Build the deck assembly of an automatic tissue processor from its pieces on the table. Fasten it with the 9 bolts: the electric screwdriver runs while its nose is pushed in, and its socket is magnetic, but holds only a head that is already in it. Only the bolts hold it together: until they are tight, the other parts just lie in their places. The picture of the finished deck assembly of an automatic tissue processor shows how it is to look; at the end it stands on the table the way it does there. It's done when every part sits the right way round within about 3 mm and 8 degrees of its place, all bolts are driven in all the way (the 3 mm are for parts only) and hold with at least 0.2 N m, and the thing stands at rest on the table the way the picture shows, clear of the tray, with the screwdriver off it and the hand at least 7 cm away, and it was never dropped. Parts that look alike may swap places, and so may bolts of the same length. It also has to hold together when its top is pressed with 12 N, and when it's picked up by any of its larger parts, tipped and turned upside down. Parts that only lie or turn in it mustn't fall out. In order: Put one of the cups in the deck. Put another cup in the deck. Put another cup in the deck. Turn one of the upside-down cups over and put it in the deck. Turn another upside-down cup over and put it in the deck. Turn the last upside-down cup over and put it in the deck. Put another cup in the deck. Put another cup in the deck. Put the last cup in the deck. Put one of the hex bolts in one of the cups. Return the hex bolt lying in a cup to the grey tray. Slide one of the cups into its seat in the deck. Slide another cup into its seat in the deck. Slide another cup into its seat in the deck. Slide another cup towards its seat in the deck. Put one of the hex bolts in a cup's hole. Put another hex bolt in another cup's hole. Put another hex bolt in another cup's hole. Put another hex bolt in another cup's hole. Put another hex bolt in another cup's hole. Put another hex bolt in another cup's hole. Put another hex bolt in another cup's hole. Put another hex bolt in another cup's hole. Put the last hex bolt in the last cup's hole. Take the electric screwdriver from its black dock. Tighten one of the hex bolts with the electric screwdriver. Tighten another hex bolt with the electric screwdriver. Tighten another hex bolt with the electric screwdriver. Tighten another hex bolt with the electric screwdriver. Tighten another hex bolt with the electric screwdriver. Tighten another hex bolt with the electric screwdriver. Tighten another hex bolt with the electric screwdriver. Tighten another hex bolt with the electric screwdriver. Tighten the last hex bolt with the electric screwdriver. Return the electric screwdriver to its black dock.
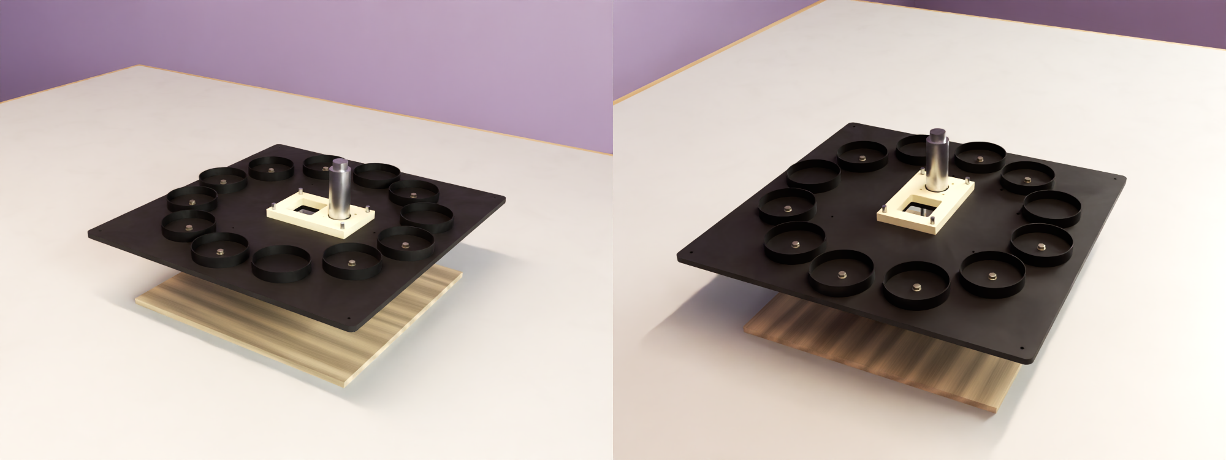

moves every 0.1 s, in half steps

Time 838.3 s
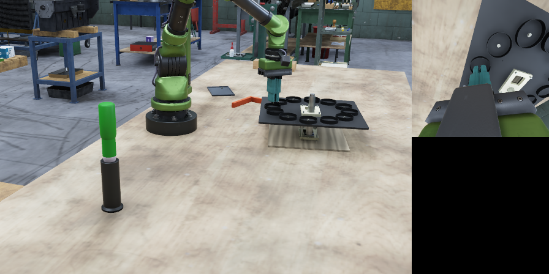C519 R555597622500600499593500537004e491502599

R499508498
R500506500
R500504500
hold
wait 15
R500504500
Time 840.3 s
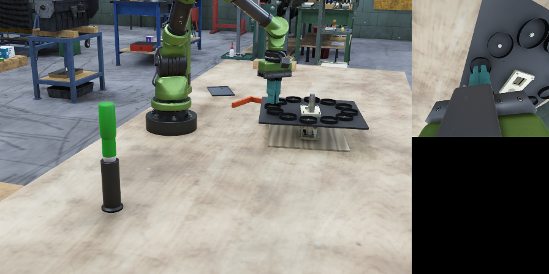C519 R555598621500600499593500537004e492502599

R498508501
R498508501
R500506500
hold
R501502502
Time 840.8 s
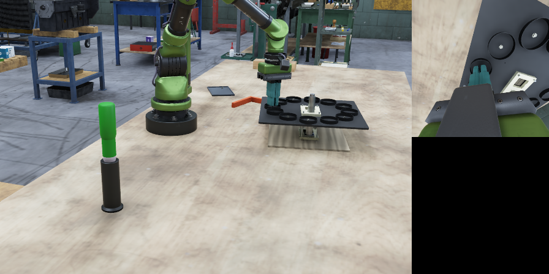C519 R555600621500600499593500537004e492503598

hold
R502500499
R503500501
R499500503
hold
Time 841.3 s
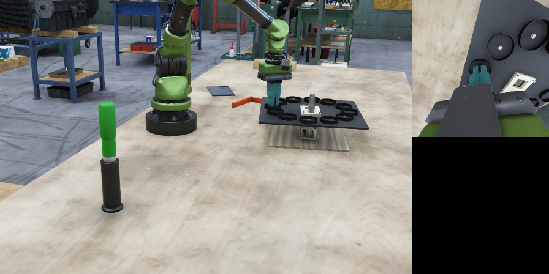C519 R555600622500600499593500537004e493503598

R497502497
R501502496
R503500497
R504500499
R503500501
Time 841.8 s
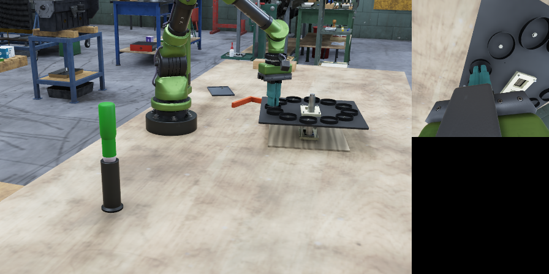C519 R555600621500600499593500537004e493503598

R501500504
R499500503
hold
R499500503
R499500504
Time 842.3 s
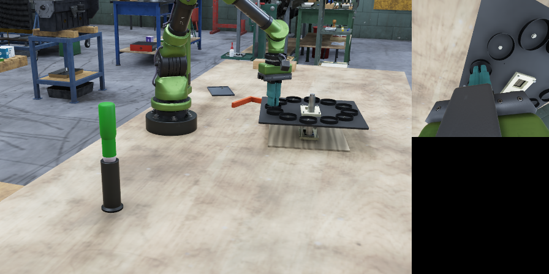C519 R555600622500600499593500537004e493503598

R499500504
R499502503
hold
R500502500
R500504500
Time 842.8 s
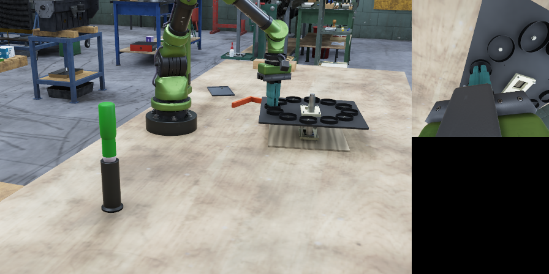C519 R555601623500600499593500537004e493503598

hold
hold
hold
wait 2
R501500502
hold
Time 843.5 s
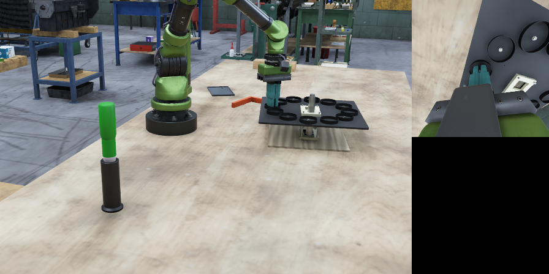C519 R555601623500600499593500537004e494503598

R500500500
R499500498
hold
hold
hold
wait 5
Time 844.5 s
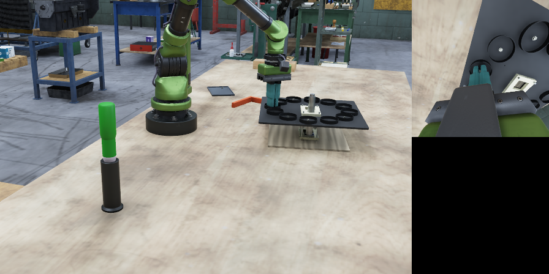C519 R555601623500600499593500537004e493503598

hold
hold
hold
hold
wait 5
R499498503
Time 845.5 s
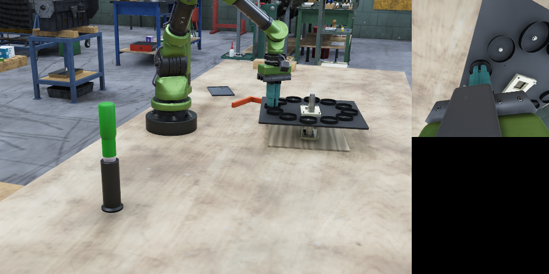C519 R555601623500600499593500537004e493503598

hold
R499500503
R499502503
hold
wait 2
R501500497
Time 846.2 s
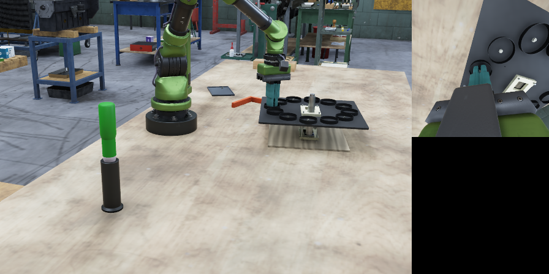C519 R555601623500600499593500537004e493503599

hold
R503500501
hold
R500500500
hold
R497500499
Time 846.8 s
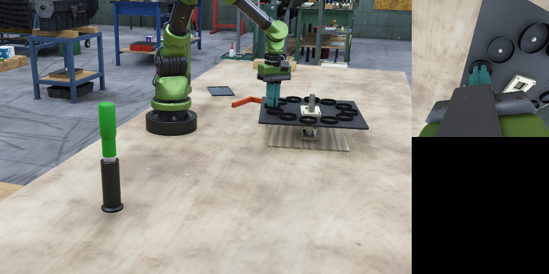C519 R555601623500600499593500537004e494503598

hold
hold
hold
hold
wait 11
R500500500500502500500
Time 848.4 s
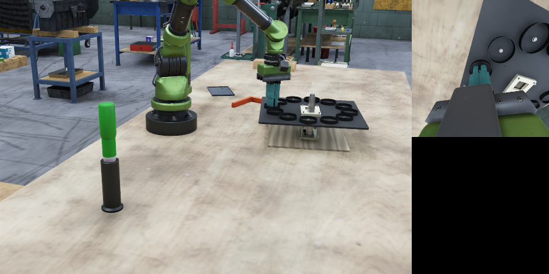C519 R555601623500600499593500537004e493503599

R502502499500518500500
R502502499500540500500e502498506
R500502500500568500500
R500502500500590500500
R500502500500600500500
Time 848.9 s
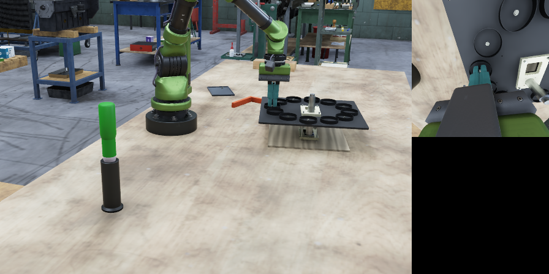C519 R555601623500600500599500489004e494501603

R500502500501604502500
R500502500501604502500
R500502500500604500500
R500502500500604500500e500492523
R500502500500604500500
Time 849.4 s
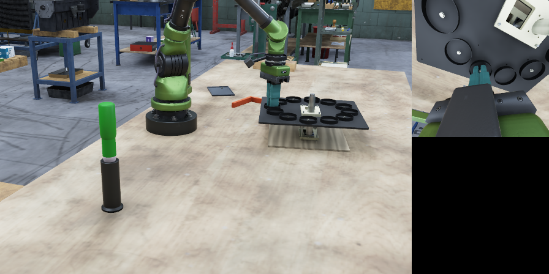C519 R555601623500600500545500411004e494498611

R500502500501604502500
R500502500500604500500
R500502500500606500500
R499502498500606500500
R499502498502604499500e501498508
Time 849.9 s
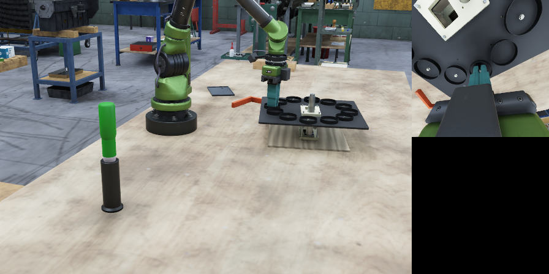C519 R555601623499600500448500414004e494496617

R499502498500604500500
R499502498500604500500
R498502501500604500500
R498502501500604500500
R498502501500604500500
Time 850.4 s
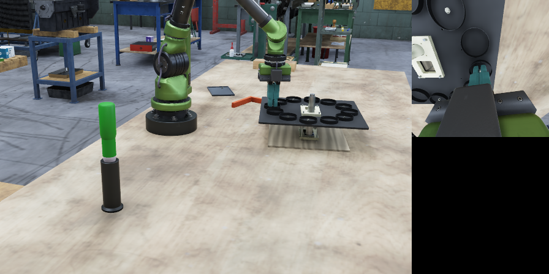C519 R555601623500600500400500497004e494496621

R498502501500604500500
R498502501501604502500
R500500500501604502500
R500500500500604500500
R500498500500588500500
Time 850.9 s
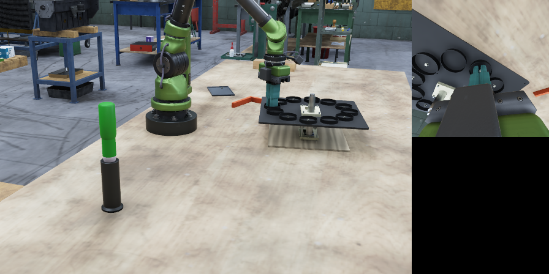C519 R555601623500600500450500587004e494495624

R500496500500564500500
R500496500500536500500
hold
hold
hold
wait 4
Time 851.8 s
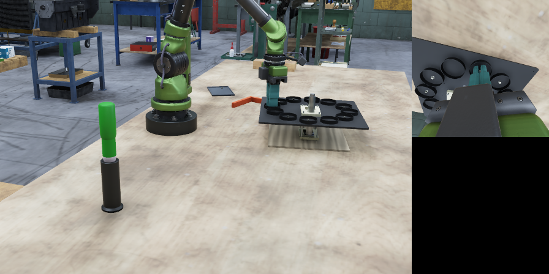C519 R555601623500600500470500596004e494495625

hold
hold
hold
hold
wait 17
R500496500500500500515
